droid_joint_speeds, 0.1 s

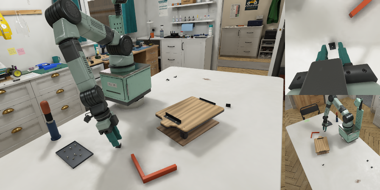R joints 85 58 25 117 -18 11 -82, 235 -365 36, 26 14 -95, 48 -87 0, 32. Camera 717 -763 517, -57 71 -41, 80 59 -8

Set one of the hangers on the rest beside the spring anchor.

[0.01, 0.01, 0.00, -0.01, 0.00, 0.00, -0.01, 0.66]
